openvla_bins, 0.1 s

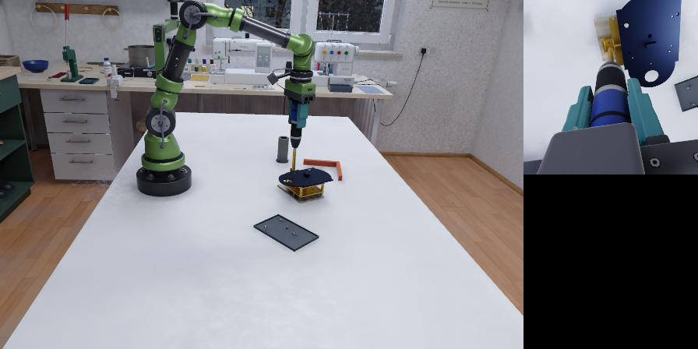R 107 -160 1236, -4 91 41, 49 37 -79, 35. Camera 571, 4 -91 -41

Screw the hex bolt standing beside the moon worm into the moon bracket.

128 128 128 128 128 128 0
